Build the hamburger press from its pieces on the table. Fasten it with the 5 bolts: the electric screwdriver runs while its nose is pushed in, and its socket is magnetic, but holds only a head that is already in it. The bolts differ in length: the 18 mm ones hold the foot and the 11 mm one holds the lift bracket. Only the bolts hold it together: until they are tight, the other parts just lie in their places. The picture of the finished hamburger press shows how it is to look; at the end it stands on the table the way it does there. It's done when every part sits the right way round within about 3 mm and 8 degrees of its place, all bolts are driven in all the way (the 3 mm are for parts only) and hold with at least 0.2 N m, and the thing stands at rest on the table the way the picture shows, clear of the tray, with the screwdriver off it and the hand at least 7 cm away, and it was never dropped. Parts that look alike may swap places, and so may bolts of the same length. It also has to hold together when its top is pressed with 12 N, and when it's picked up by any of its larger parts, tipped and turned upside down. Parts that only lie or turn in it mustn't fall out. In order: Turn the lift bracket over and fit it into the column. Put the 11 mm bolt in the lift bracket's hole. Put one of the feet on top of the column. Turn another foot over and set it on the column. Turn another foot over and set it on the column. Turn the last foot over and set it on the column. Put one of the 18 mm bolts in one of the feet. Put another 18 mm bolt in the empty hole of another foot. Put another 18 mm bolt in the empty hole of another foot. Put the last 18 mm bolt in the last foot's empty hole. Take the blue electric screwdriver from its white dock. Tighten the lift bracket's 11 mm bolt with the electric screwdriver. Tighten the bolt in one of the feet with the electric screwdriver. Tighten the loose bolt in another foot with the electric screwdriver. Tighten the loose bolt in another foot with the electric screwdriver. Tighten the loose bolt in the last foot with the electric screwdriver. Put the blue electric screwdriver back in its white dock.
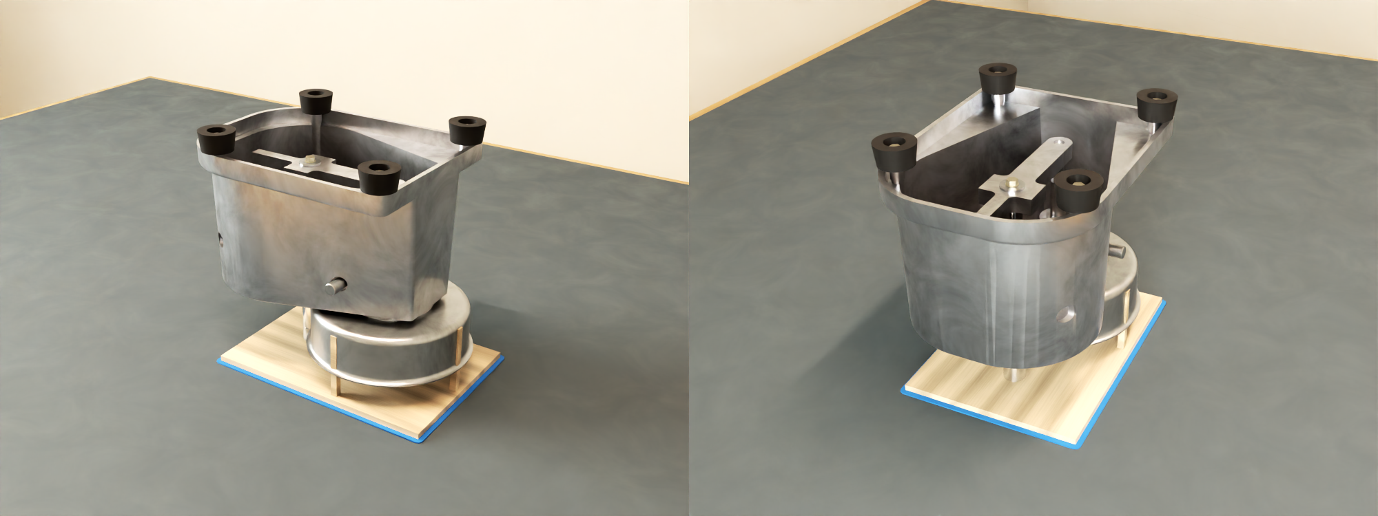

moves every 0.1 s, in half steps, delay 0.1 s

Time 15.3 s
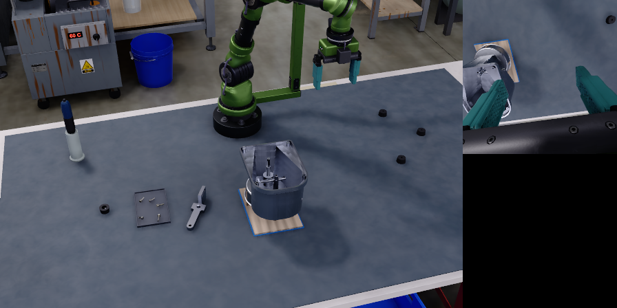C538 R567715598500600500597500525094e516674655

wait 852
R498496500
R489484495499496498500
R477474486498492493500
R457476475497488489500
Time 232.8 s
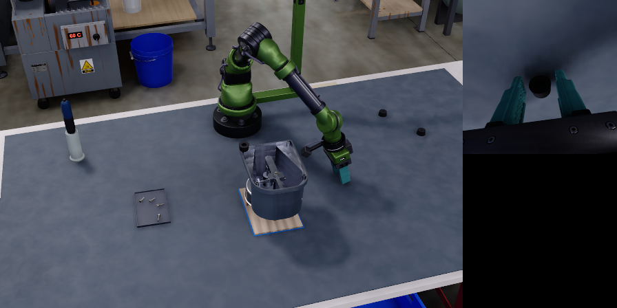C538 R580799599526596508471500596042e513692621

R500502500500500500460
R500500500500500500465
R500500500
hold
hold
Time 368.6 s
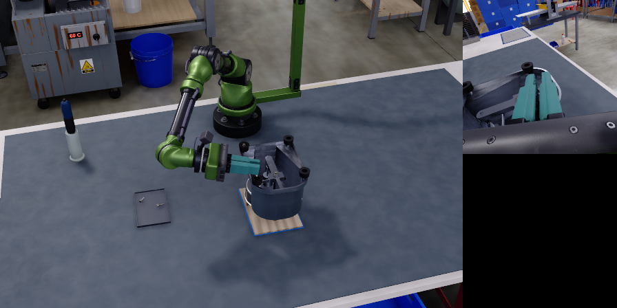C538 R513741541599515494494501400008e479703613

R500500500
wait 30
R500504500
R500508500
R502512500
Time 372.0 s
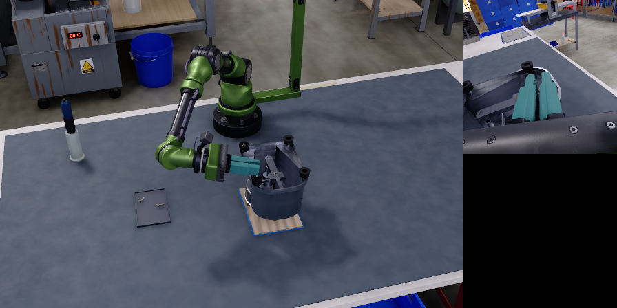C538 R513742541599515494494501400008e479703613

R502510500
R500508500
R500506500
R500506500
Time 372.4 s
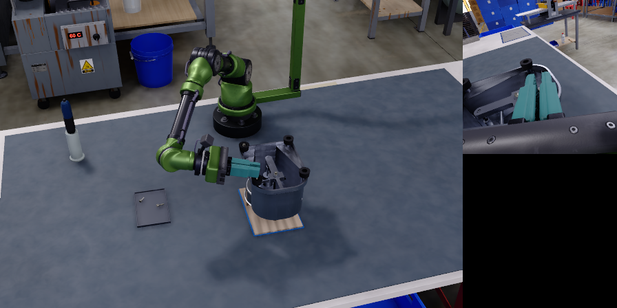C538 R513744541599515494494501400008e479704613

R500506500
R500506500
R500506500
hold
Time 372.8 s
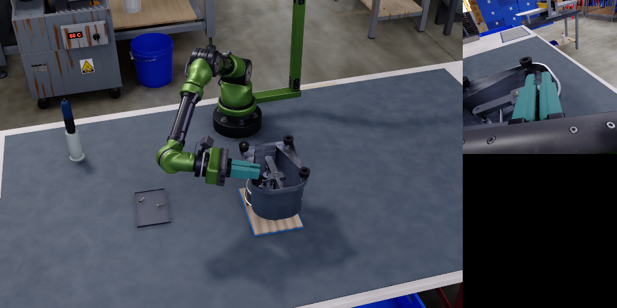C538 R514745541599515494494501400008e479705612

hold
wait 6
R500502500
R500504500
R500506500
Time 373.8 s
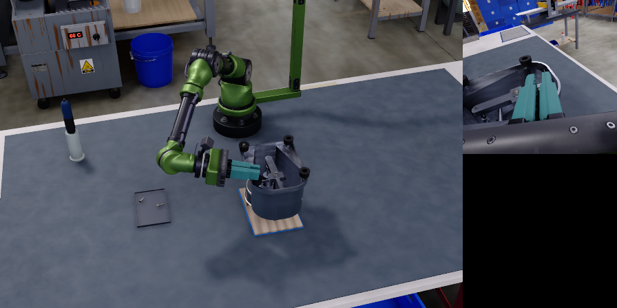C538 R513746541599515494494501400008e479705612

R500504500500500500520
hold
hold
hold
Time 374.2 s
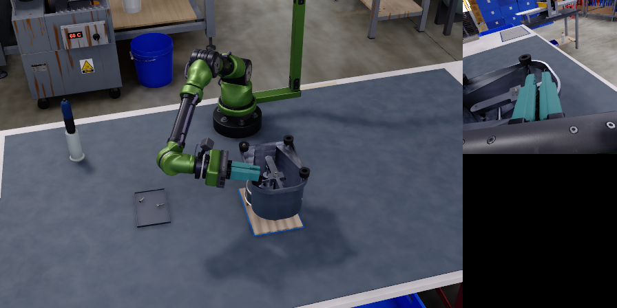C538 R513746541599515494494501400008e478705612

hold
hold
hold
hold
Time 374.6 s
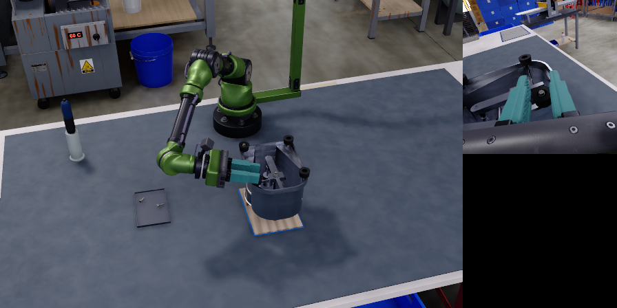C538 R513746541599515494494501400028e478705612

hold
hold
hold
hold
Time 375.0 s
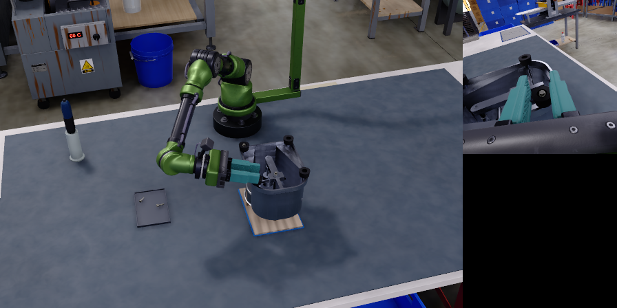C538 R513746541599515494494501400028e478705612

hold
Re489500503
hold
hold
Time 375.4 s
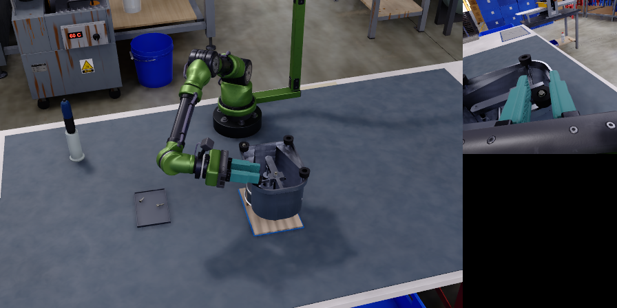C538 R513746541599515494494501400028e478705612

hold
hold
hold
hold
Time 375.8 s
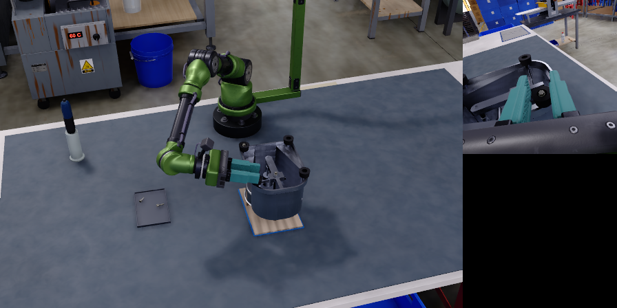C538 R513746541599515494494501400028e477705612

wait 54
R500498500
R498486500501500502500
R496470501507500504500
R484460504522504510500
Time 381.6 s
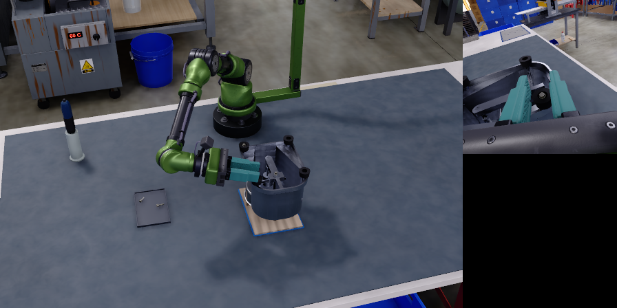C538 R513744541599516494494502400028e477705613

R469460511535508517500
R448470520546512524500
R431486528553516527500
R422502532555520528500
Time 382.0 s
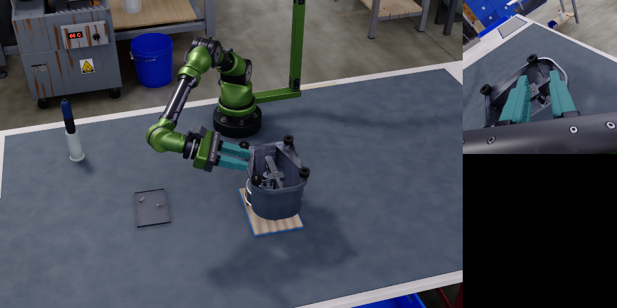C538 R504737545595532494484529405028e479699617

R420512534555524528496
R421520530553526527500
R422526526553528527500
R422532526551532529506
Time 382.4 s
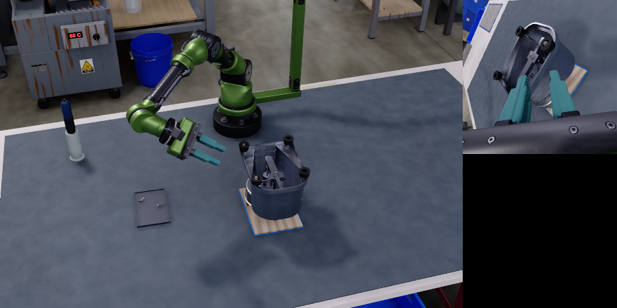C538 R487740551585553495459558429027e478695620

R421536528546536530500
R425538529544538529500
R429540528542540529500
R430544526540542530500
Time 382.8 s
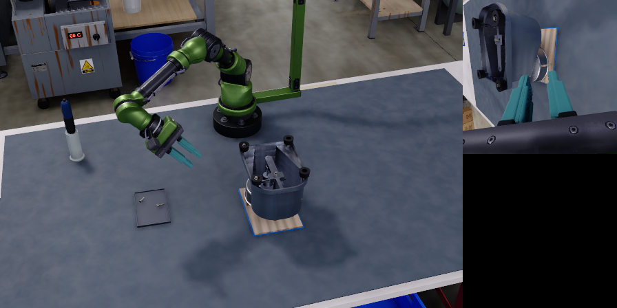C538 R470748557569572495431564467024e478695620

R430550524538544530500
R433556521536548529500
R438562520532550530500
R440564518527552531500
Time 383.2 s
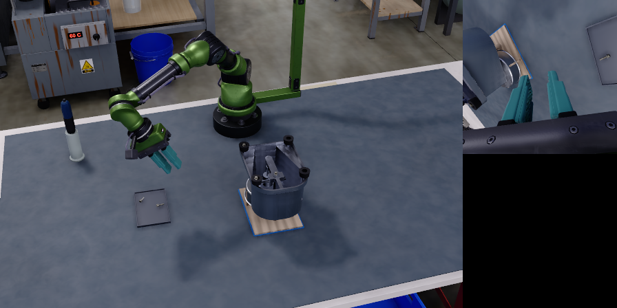C538 R455759562550587497414550512024e481697618

R444564517525552531500
R451568515523554530500
R457574514519556531500
R466578514515554532500
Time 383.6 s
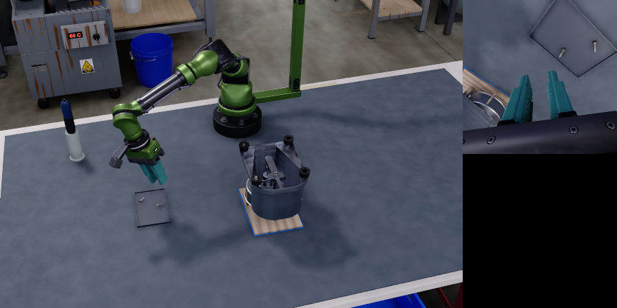C538 R444774566528596498419525553024e487700613

R474576512511552530500
R484566508508546527500
R491554504505538522500
R496538501502528515500
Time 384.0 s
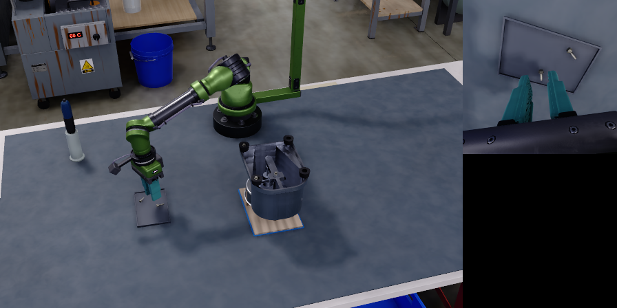C538 R439790568507600500441504581024e498708607

R498524500502518511500
R500512500
hold
hold
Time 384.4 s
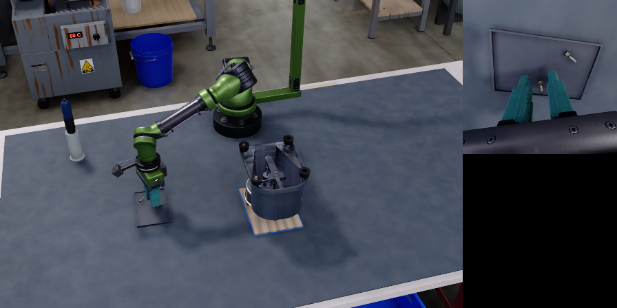C538 R438795568500600500451500587024e503712604

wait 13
R500500500500500500492
R500508498500502500500
R500520498500504500500
R500524498500504500500
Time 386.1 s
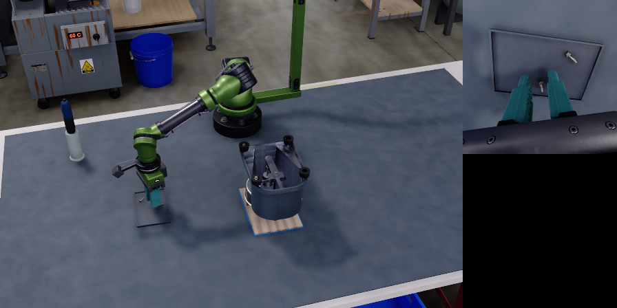C538 R438796568500600500451500587024e503713604

R500518498
R500512500
R500508500
R500508500
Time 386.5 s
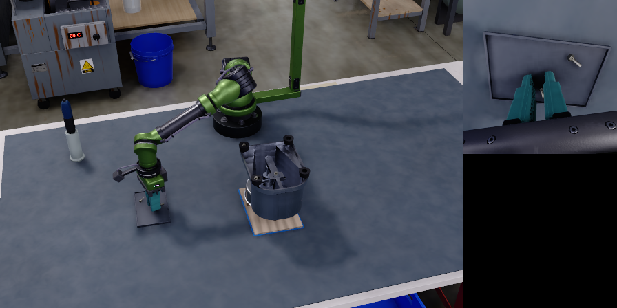C538 R438799568501600500453500588016e502715603

R500506500
R500504500
R500502500500502500484
hold
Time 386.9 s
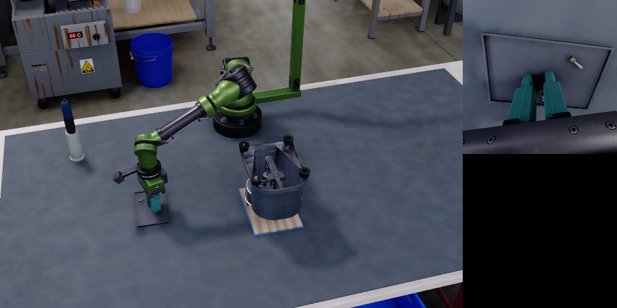C538 R438800568501600500453500588016e502716603

R500500500500500500500
hold
hold
hold
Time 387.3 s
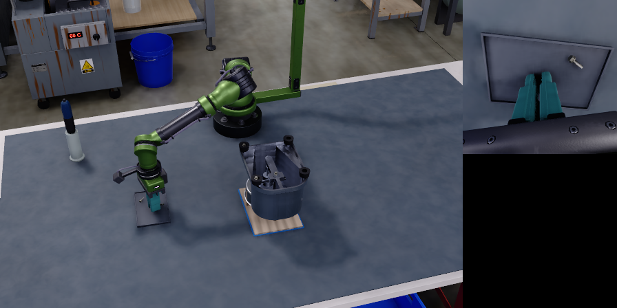C538 R438800568501600500453500588008e502716603

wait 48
R500498500
R500484500499496498500
R500466498497492495500
R507444496495480488500
R516428494493464480500
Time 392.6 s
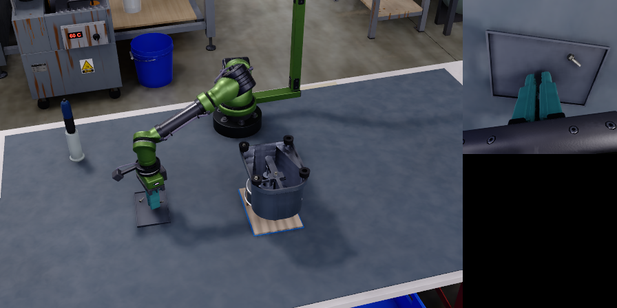C538 R438797568502600499451502587008e501713604

R529414493488454474500
R542408490484448471500
R557412485480446472500
R570418482476446471500
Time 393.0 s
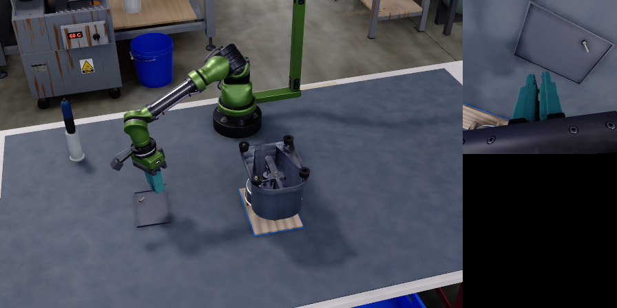C538 R444779566521598494427520566008e495701611

R580422485472448471500
R587426490470448472500
R593430492465448475500
R597434491463450474500
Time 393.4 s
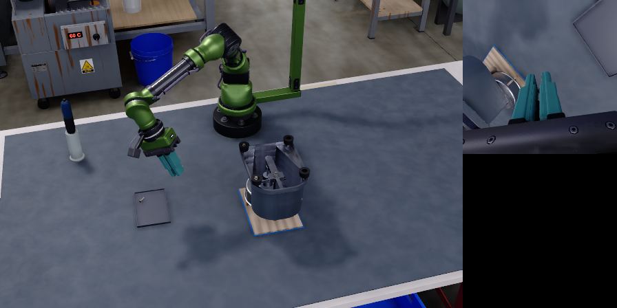C538 R461761563544589487415546526008e492691621

R600440496461454474500
R600446504457456475500
R600450510454458478500
R601452515452460478500
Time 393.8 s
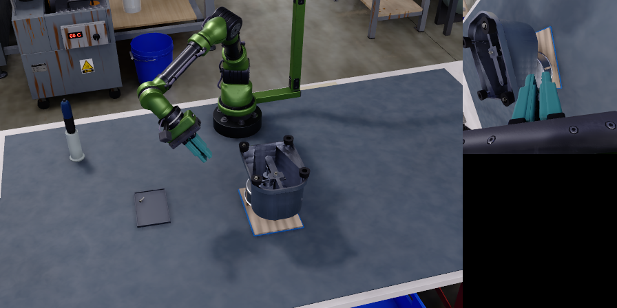C538 R483748562565574482424561480008e493683631

R602458519450464477500
R601462523448466479500
R600468531445470480500
R598476538445472482500
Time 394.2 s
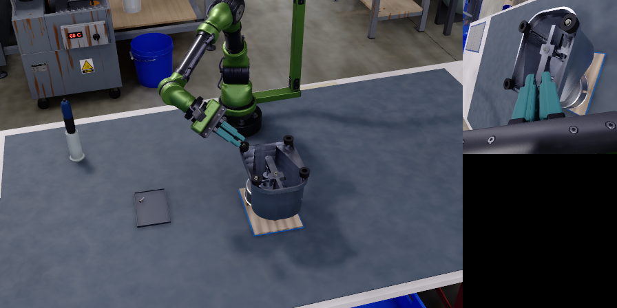C538 R505738567581555477445556438008e495677641

R594482544445476482500
R589488547443478482500
R579502548446482485500
R567518547452488486500
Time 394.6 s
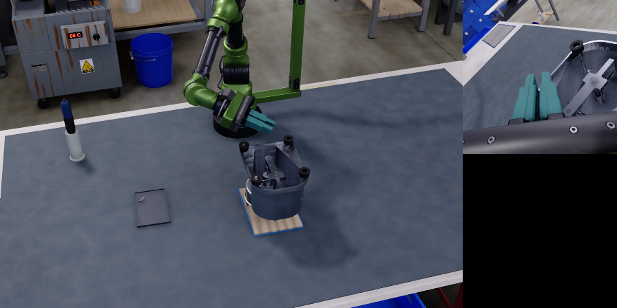C538 R526734576591532475465529411008e497673651

R545530534462492489500
R524534518473494493500
R509528506484496496500
R501516502
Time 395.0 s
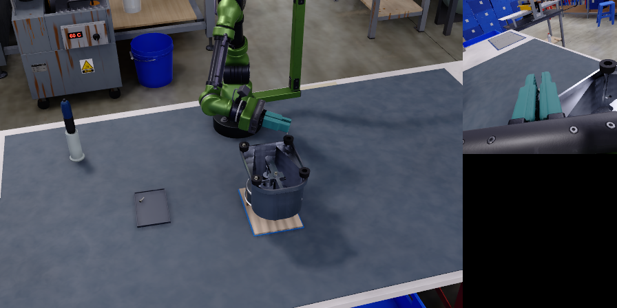C538 R536740583595517474473504404008e498673649

R500508500
hold
hold
hold
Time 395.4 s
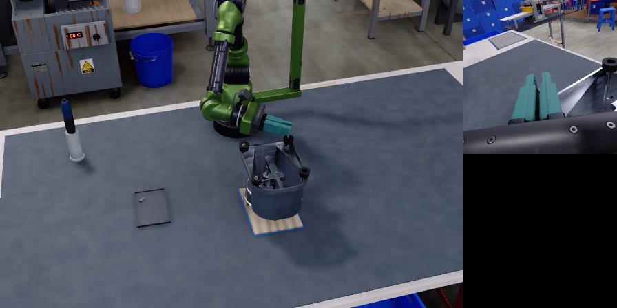C538 R537742584595515474473502404008e498674647

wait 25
R500506500
R500510498
R500508498
R500506500
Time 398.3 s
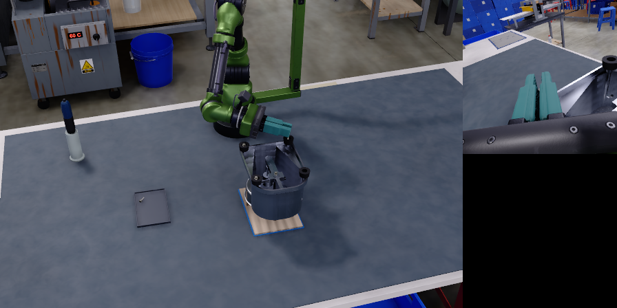C538 R537743583595515474473502404008e498675646

R500506500
R500506500
R500506500
R500506502
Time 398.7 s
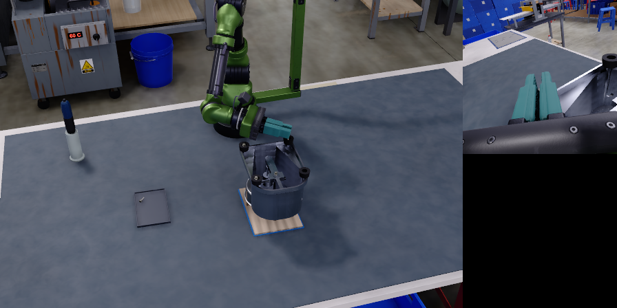C538 R537744583595515474473502404008e498675645

hold
hold
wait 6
R502506500
R504504501503500505500
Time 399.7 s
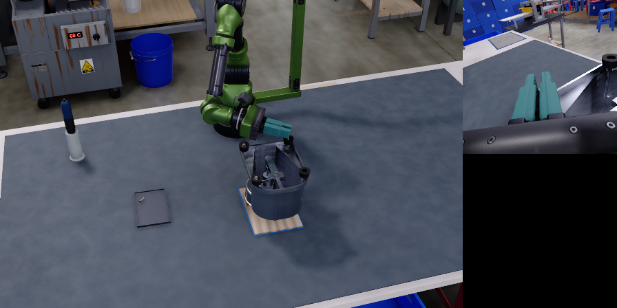C538 R537744583595514474473502404008e498675644

hold
R503502503
hold
hold
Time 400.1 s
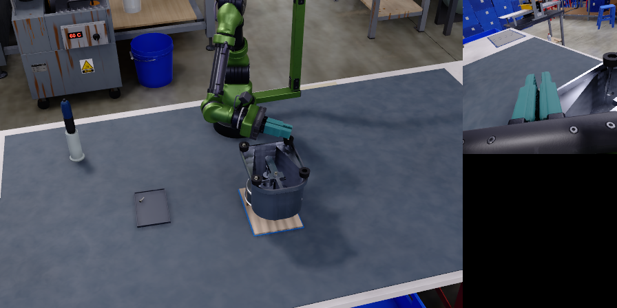C538 R537745584595517474473502404008e498675645

R500500502
R498500501
hold
R496502499
R499502498
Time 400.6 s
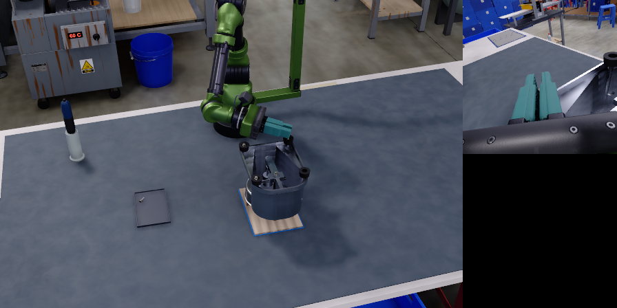C538 R537745584595517474473502404008e498675646

R499500498
R500498498
R502500499
R504502499
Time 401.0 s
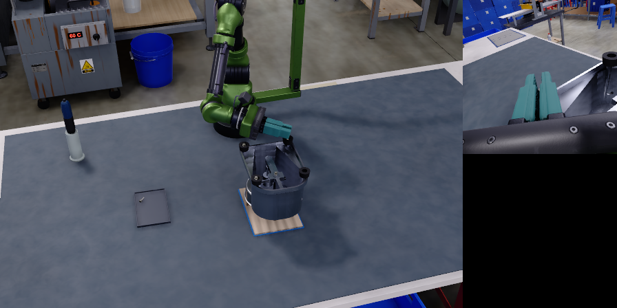C538 R537745583595517474473502404008e498675645

hold
R502502500
R501502502
R500500502
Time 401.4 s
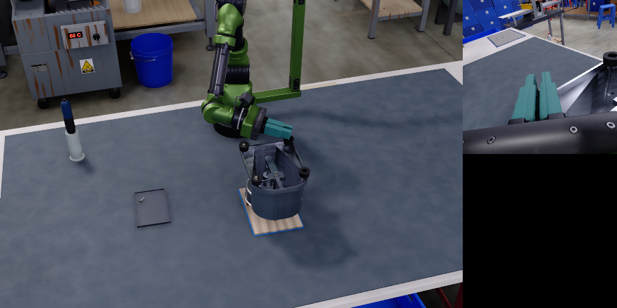C538 R537745583595517474473502404008e498675645

R498500500
R498500500
hold
hold
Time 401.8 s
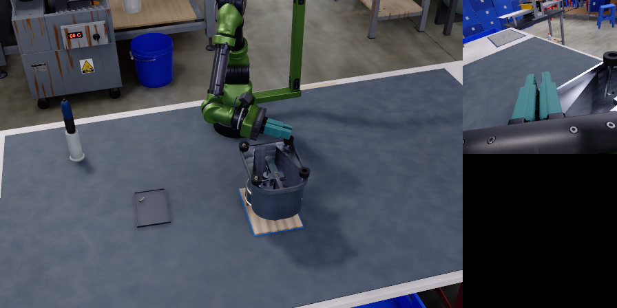C538 R537745583595517474473502404008e498675645

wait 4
R500502500
R500506500
R500506500
R500506500500500500520
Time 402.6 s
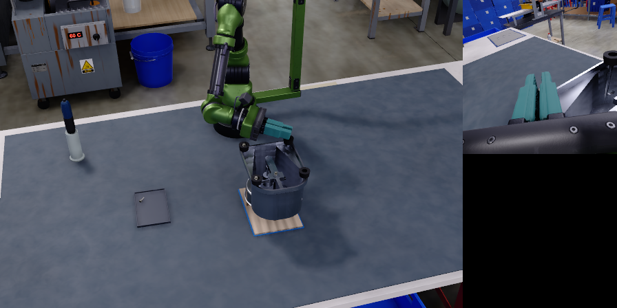C538 R537746583595517474473502404008e498675645

hold
hold
hold
hold
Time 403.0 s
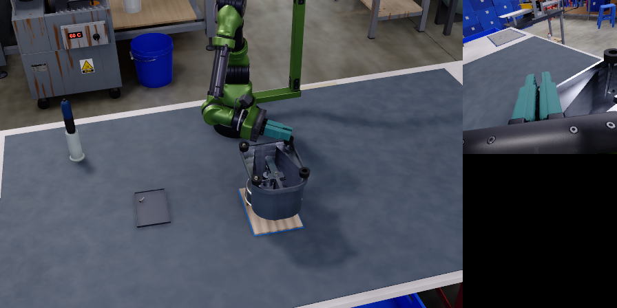C538 R537746583595517474473502404012e498675644

hold
hold
hold
hold
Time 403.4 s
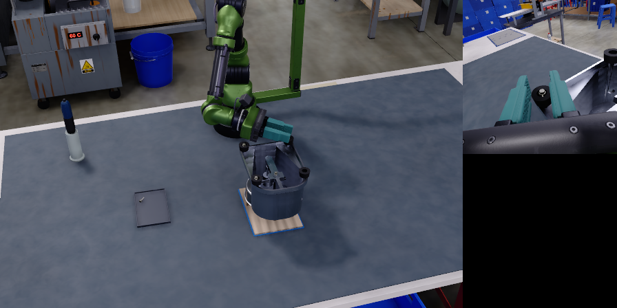C538 R537746583595517474473502404028e498675644

hold
hold
Re492500500
hold
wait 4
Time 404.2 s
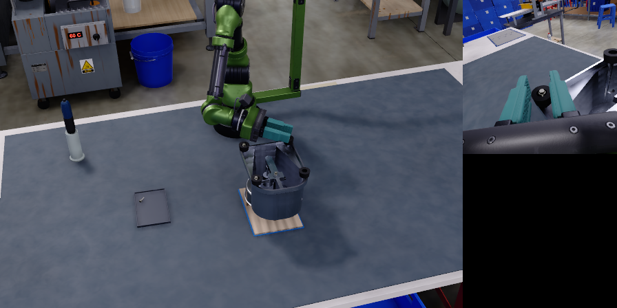C538 R537746583595517474473502404028e497675644

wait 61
R498488500
R496472499504500501500
R482462489515500506500
R463460474528500511500
R439470462537502515500
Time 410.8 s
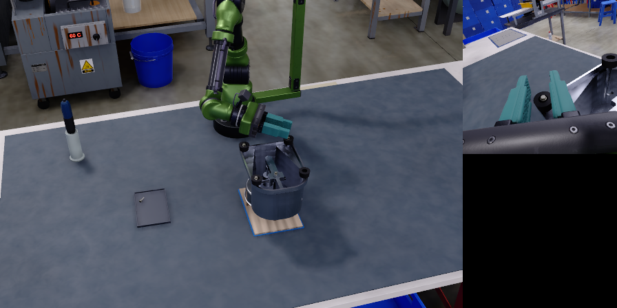C538 R535741583595520475473506404028e497674648

R419486460543504519500
R409502461547506520500
R404510464547508520496
R403516466544510521500
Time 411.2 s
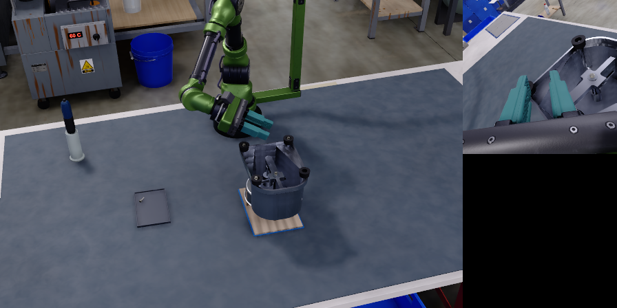C538 R519738574590539482468532411028e495675645

R398518469544512521500
R397522475544514523506
R397526483543516525500
R398534489543518525500
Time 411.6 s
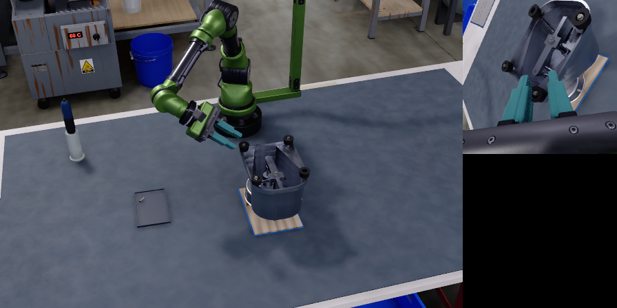C538 R497741568581558491454553429024e490681634

R400542496541518525500
R403544501541518526500
R404544505538520528500
R404548512538522530500
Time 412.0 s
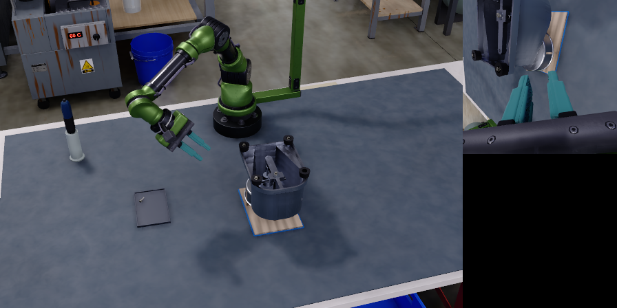C538 R475750566567574503435561455024e483690624

R401550517538522532500
R405552520536524531500
R412556522533524533500
R418562523531524534500
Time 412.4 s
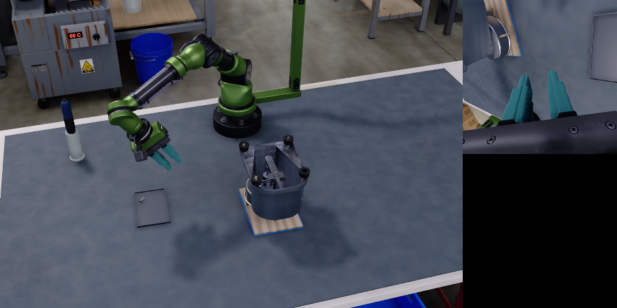C538 R453760570551585515416553485024e477700617

R422568526530526536500
R430574526528526536500
R437580522526524537500
R451580517522522534500
